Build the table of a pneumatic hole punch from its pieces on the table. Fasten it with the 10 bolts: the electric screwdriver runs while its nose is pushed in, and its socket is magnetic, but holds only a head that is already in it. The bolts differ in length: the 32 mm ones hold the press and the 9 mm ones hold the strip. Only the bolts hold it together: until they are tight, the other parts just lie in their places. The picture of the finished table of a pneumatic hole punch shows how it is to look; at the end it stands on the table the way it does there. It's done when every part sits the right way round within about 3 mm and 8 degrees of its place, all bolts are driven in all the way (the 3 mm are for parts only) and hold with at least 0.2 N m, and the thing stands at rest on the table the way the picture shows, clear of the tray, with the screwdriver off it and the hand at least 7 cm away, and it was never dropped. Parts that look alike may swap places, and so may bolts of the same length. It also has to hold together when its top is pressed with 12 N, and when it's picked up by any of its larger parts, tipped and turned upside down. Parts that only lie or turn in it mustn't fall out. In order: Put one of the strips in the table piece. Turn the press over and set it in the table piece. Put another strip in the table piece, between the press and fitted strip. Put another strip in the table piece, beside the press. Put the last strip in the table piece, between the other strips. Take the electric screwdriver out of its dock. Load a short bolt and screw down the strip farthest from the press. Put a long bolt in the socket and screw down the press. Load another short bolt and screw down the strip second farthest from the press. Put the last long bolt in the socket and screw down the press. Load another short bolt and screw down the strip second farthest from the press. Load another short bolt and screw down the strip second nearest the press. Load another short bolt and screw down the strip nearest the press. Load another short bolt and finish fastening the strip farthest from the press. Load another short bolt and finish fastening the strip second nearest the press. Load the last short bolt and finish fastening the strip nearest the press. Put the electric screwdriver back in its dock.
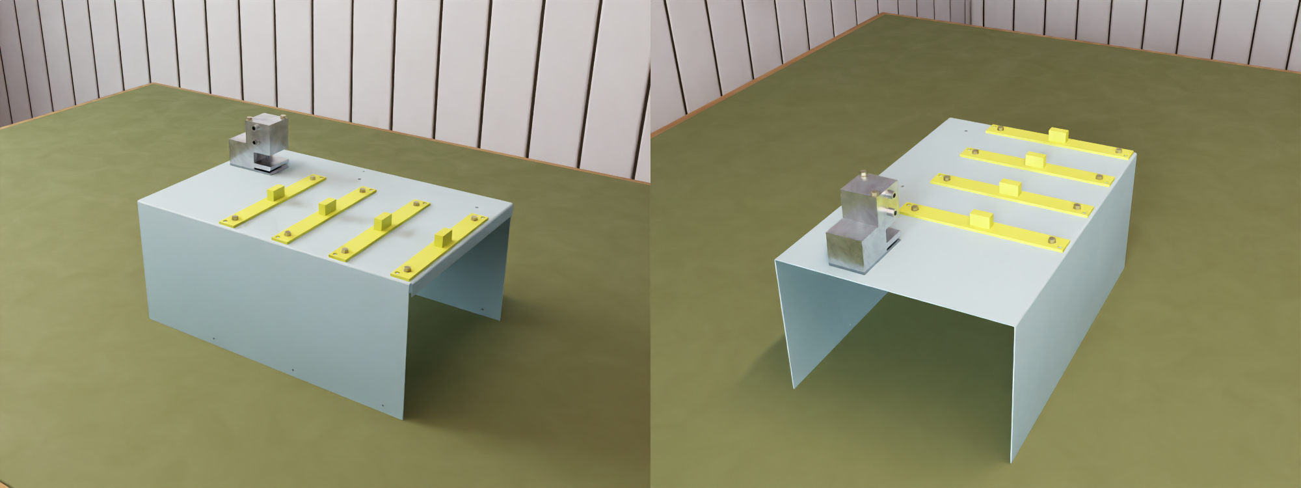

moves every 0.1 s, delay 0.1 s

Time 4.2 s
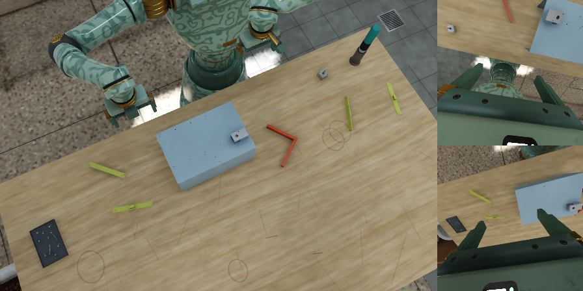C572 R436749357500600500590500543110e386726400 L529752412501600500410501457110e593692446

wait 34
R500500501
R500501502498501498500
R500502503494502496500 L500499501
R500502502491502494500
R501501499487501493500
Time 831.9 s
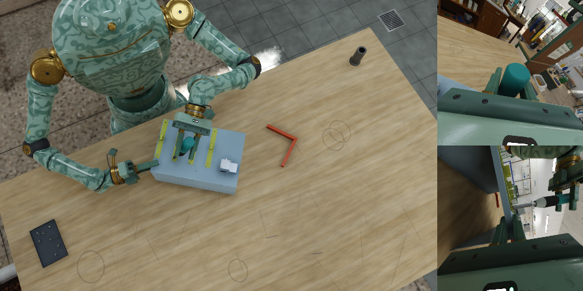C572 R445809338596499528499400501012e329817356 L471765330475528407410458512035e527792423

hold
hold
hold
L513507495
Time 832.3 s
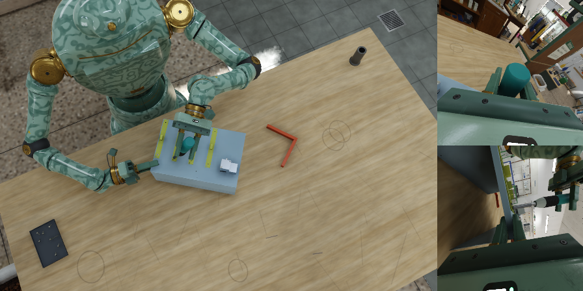C572 R445809338596499528499400501012e329817356 L471765330475528407410458511035e527791423

L513506495
hold
hold
hold
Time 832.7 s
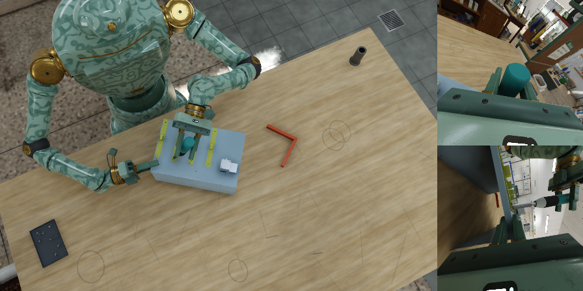C572 R445809338596499529499400501012e329817356 L471765330475528407410458511035e527791423

hold
hold
hold
L513507495
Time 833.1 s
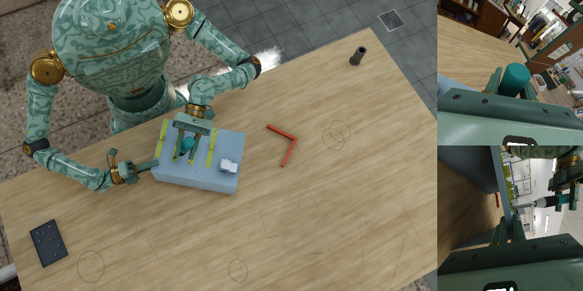C572 R445809338596499529499400501012e329817356 L471765330475528407410458512035e527791423

hold
L513506495
hold
hold
hold
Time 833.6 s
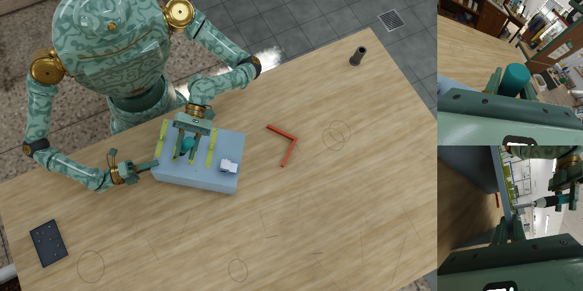C572 R444809338596499529499400501012e329817356 L471765330475528407410458512035e527791423

hold
hold
hold
hold
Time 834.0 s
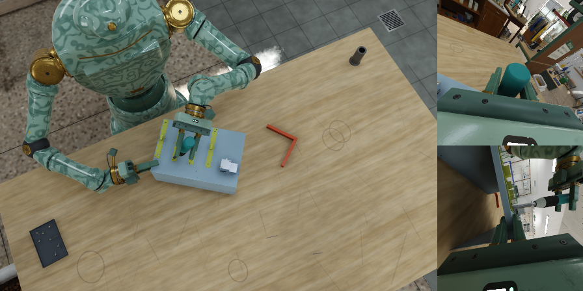C572 R444809338596499529499400501012e329817356 L471765330475528407410458512035e527791423

L513507495501499502500
hold
hold
hold
hold
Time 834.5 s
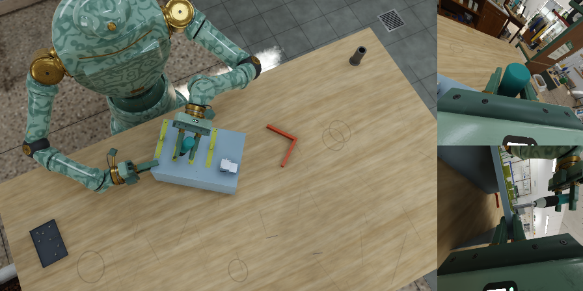C572 R444809338596499529499400501012e329817356 L471765330475528407410458511035e527792423

hold
hold
hold
hold
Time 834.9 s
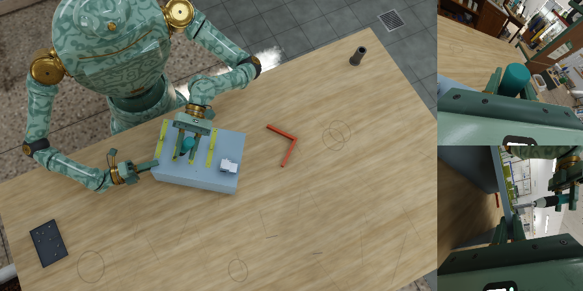C572 R444809338596499529499400501012e329817356 L471765330475528407410458512035e527792423

L513506495
hold
hold
hold
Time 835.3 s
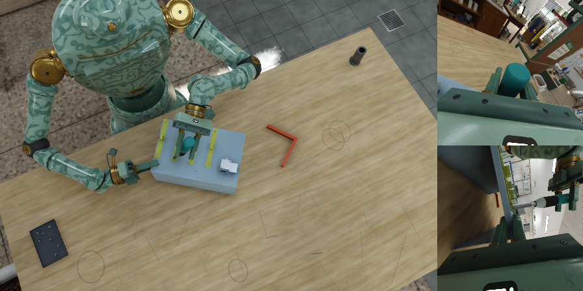C572 R444809338596499529499400501012e329817356 L471765330475528407410458512035e527792423

hold
hold
hold
L513507495
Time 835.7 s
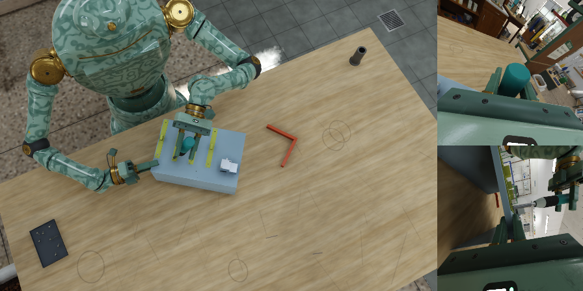C572 R444809338596499529499400501012e329817356 L471765330475528407410458512035e527792423

L513506496
hold
hold
L513507495
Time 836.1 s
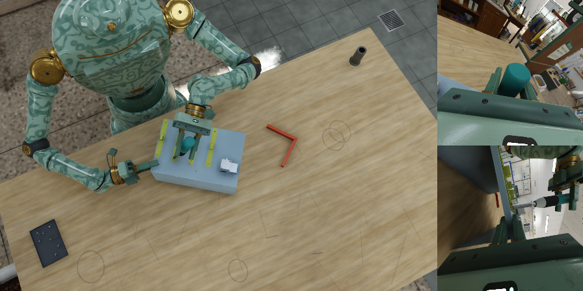C572 R444809338596499529499400501012e329817356 L471765330475528407410458512035e527792423

L513506495
hold
hold
hold
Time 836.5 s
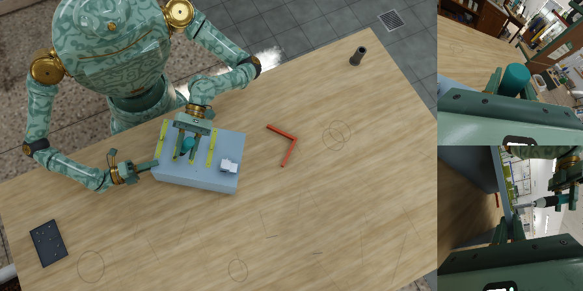C572 R444809338596499529499400501012e329817356 L472765330475528407410458512035e527792423

L513507495
L513506496
hold
hold
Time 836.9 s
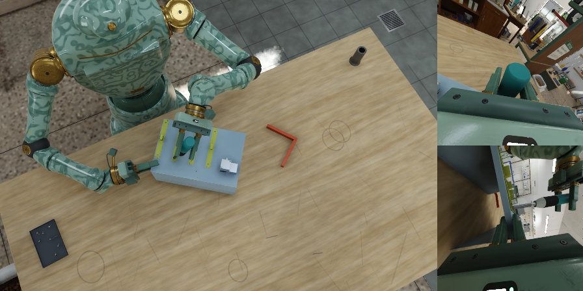C572 R444809338596499529499400501012e329817356 L472765330475528407410458512035e527792423

hold
hold
hold
hold
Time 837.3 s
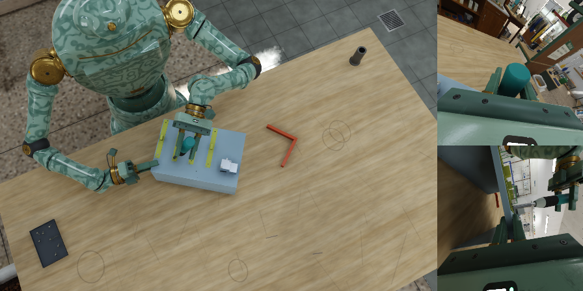C572 R444809338596499529499400501012e329817356 L472765330475528407410458511035e527792423

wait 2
L513507495
hold
L513506496
hold
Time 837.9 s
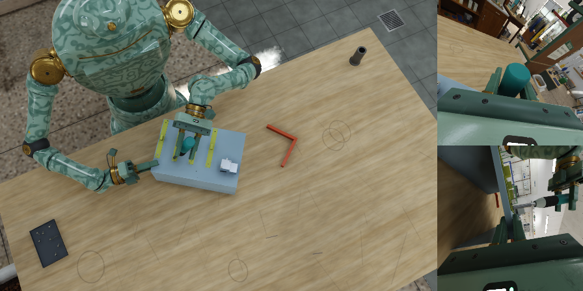C572 R444809338596499529499400501012e329817356 L472765330475528407410458511035e527792423

hold
hold
hold
hold
hold
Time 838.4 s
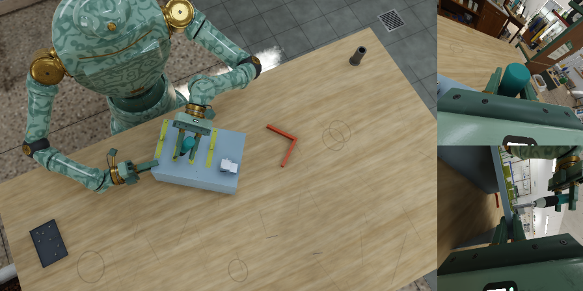C572 R444809338596499529499400501012e329817356 L472765330475528407410458512035e527792423

hold
hold
L512507495
L512506496
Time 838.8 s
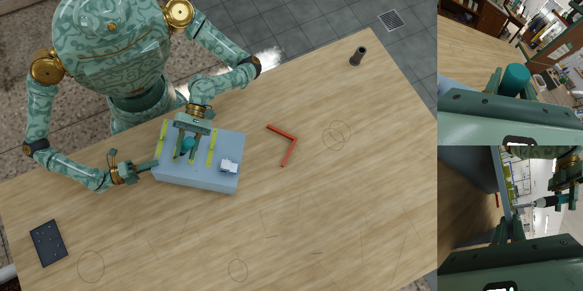C572 R444809338596499529499400501012e329817356 L472765330475528407410458511035e527792423

hold
hold
hold
hold
hold
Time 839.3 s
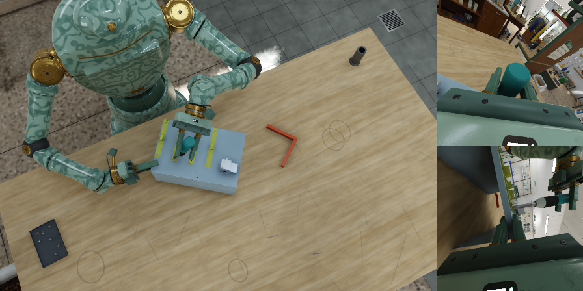C572 R444809338596499529499400501012e329817356 L471765330475528407410458512035e527792423

hold
hold
hold
L513506496
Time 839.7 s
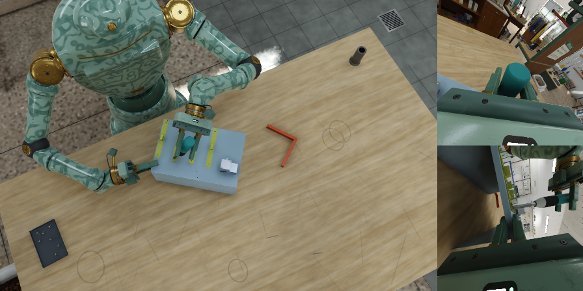C572 R444809338596499529499400501012e329817356 L472765330475528407410458511035e527792423

L514507495
L514507495
L514507495502499502500
L514508495502499503500
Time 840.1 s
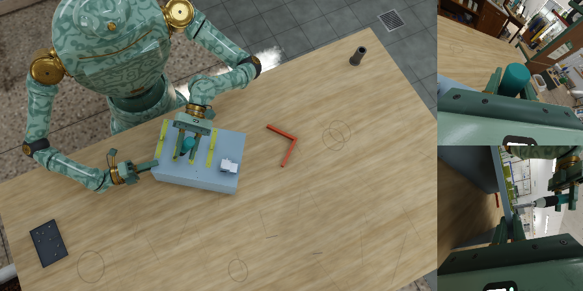C572 R444809338596499529499400501012e329817356 L472765330475528407410458512035e527792424

L514507495
hold
hold
hold
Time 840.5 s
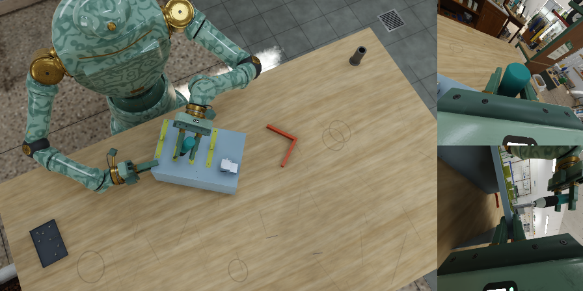C572 R444809338596499529499400501012e329817356 L472765330475528407410458512035e527792424

hold
hold
L513508495
L513507495
hold
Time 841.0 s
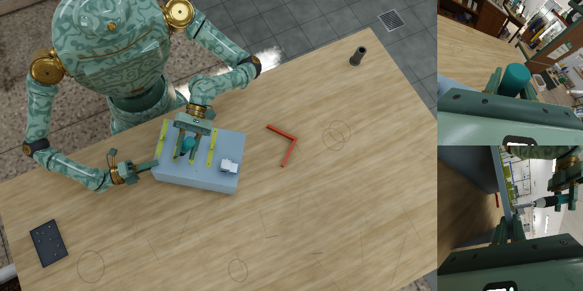C572 R444809338596499529498400501012e329817356 L472765330474528407410458512035e527792424

hold
hold
hold
hold
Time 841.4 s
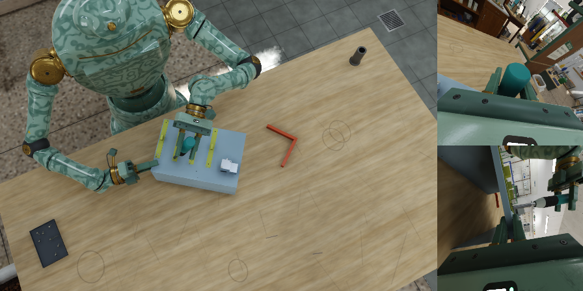C572 R444809338596499529499400501012e329817356 L472765330475528407410457512035e527792424

hold
hold
L513508495
L512507496
L512506496501499501500
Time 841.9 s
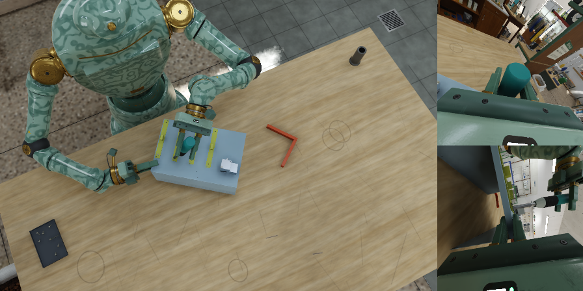C572 R444809338596499529499400501012e329817356 L472765330475528407410458512035e527792424

hold
L512506496
hold
hold
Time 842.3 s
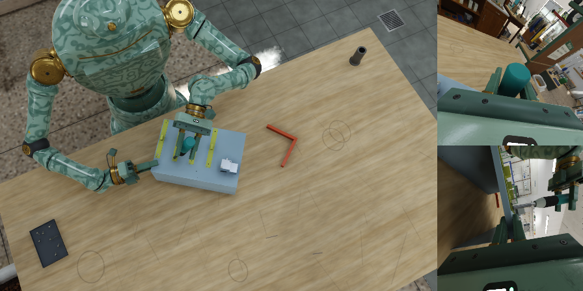C572 R444809338596499529499400501012e329817356 L472765330475528407410458511035e527792423

hold
hold
hold
hold
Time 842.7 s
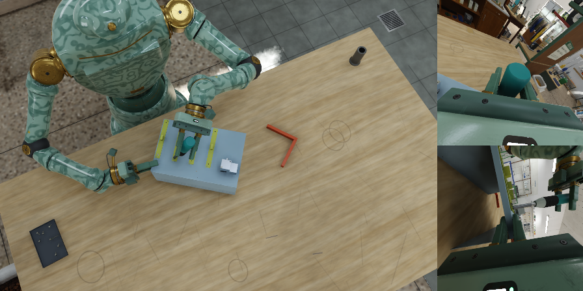C572 R444809338596499529499400501012e329817356 L472765330475528407410458511035e527792423

hold
hold
hold
hold
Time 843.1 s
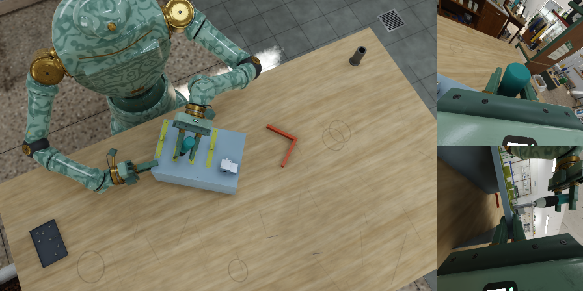C572 R444809338596499529499400501012e329817356 L472765330475528407410458511035e527792423

hold
hold
hold
hold
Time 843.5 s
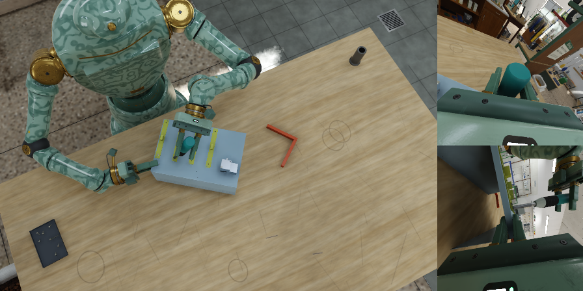C572 R444809338596499529499400501012e329817356 L472765330475528407410458512035e527792424

hold
hold
L512506495
L514507495502499503500
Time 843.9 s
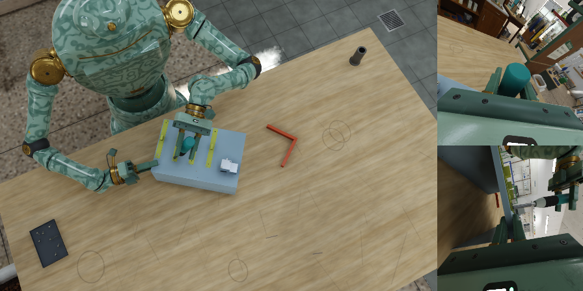C572 R444809338596499529499400501012e329817356 L472765330475528407410458511035e527792423

hold
hold
L513507495
hold
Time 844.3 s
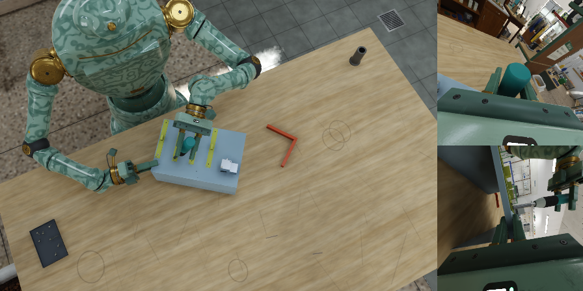C572 R444809338596499529499400501012e329817356 L472765330475528407410457512035e527792424

hold
hold
L513508495
L513507495
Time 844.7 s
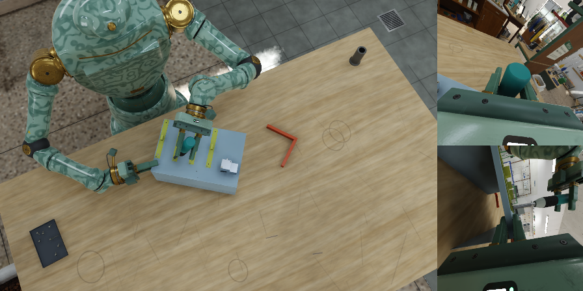C572 R444809338596499529499400501012e329817356 L472765330474528407410457512035e527792424

hold
hold
hold
hold
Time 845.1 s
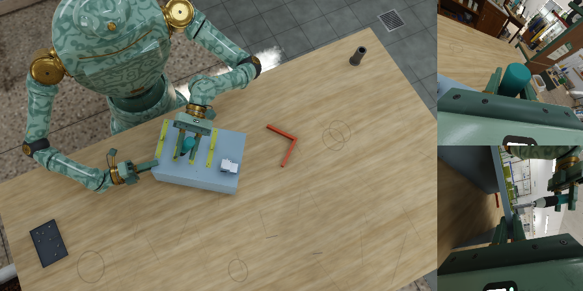C572 R444809338596499529499400501012e329817356 L472765330475528407410457512035e527792424

hold
hold
hold
hold
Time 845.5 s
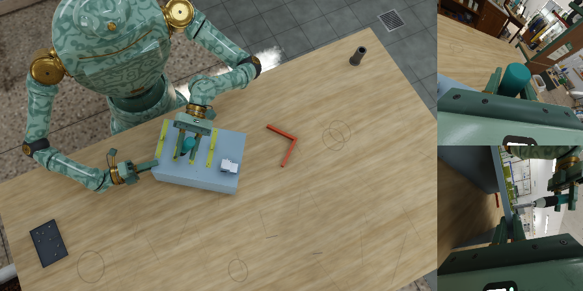C572 R444809338596499529499400501012e329817356 L472765330475528407410457512035e527792424

hold
hold
hold
hold
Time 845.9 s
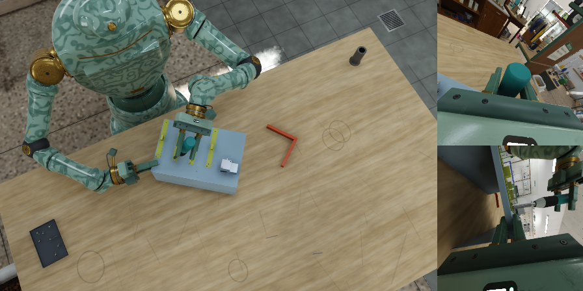C572 R444809338596499529499400501012e329817356 L472765330475528407410457511035e527792424

L512507495
L512506496
hold
L512507495502499501500
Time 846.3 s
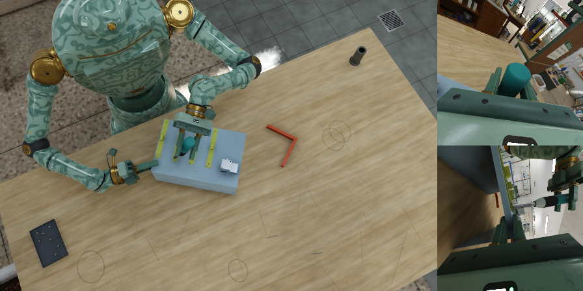C572 R444809338596499529498400501012e329817356 L472765330475528407410457512035e527792424

hold
hold
hold
hold
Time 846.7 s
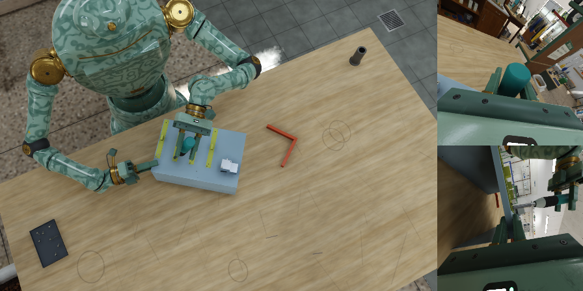C572 R444809338596499529499400501012e329817356 L472765330475528407410458511035e527792423

L512506496
hold
L513507495
hold
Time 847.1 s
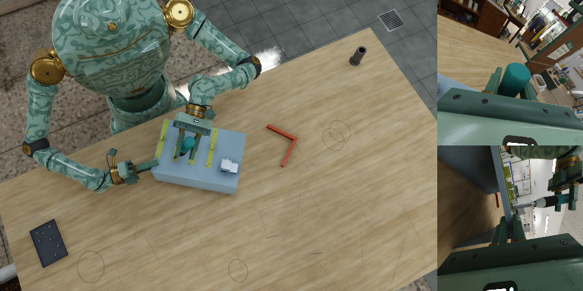C572 R444809338596499529499400501012e329817356 L472765330475528407410458512035e527792423

L512506496
L512506496
hold
hold
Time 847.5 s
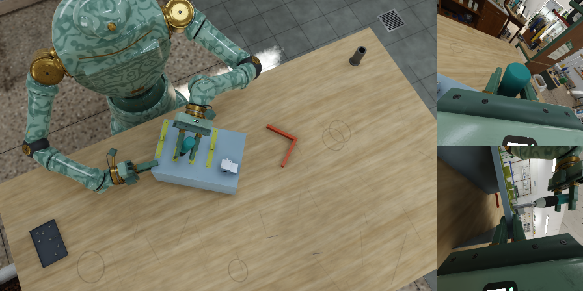C572 R444809338596499529499400501012e329817356 L472765330475528407410458512035e527792423

L512506496501499502500
hold
L513506495
L513506495501499503500
L514507495
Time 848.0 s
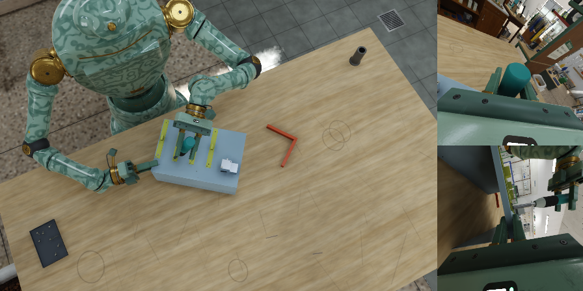C572 R444809338596499529499400501012e329817356 L472765330474528407410458512035e527792424

hold
hold
hold
hold
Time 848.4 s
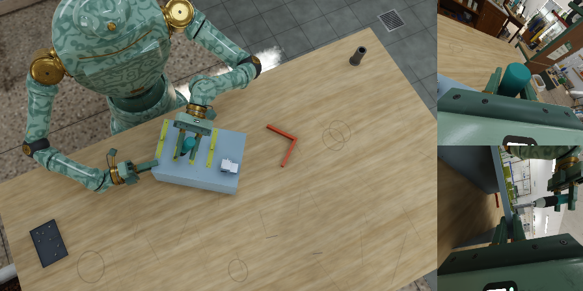C572 R444809338596499529498400501012e329817356 L472765330474528407410457512035e527792424

hold
hold
L513507495
hold
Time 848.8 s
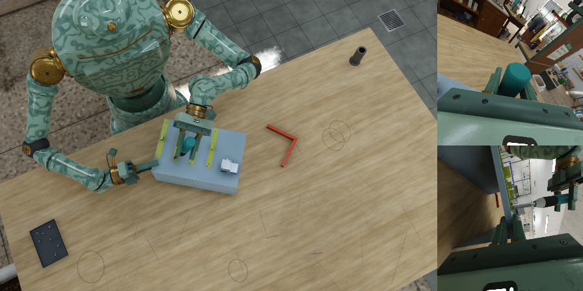C572 R444809338596499529499400501012e329817356 L472765330475528407411457511035e527792424

hold
L513507495502499502500
hold
hold
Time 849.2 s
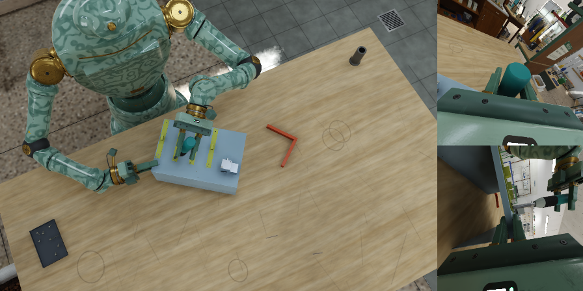C572 R444809338596499529499400501012e329817356 L472765330475528407411457511036e527792424

hold
hold
hold
hold
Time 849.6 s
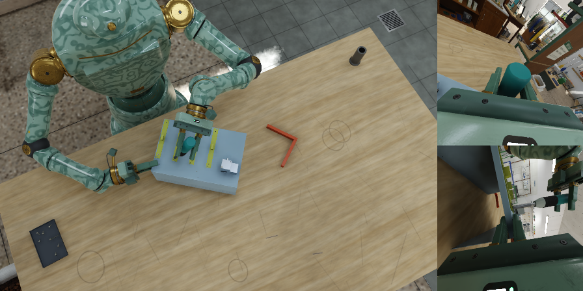C572 R444809338596499529499400501012e329817356 L472765330474528407411457512035e527792424

hold
hold
L511506496501499501500
L510506496501500500500
